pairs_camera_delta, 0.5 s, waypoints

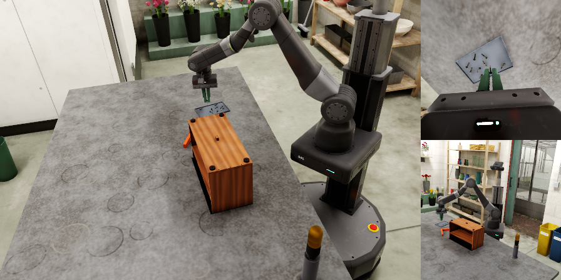R -15 -191 1631, 10 77 63, -99 6 8, 6. Base. Camera 867, -8 -81 -59

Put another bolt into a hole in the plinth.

position x=+20 y=-10 z=-201 rotation rx=+17.4 ry=-6.0 rz=-12.4 grip=-6 | base forward=+0 left=+0 turn_left=+0.0
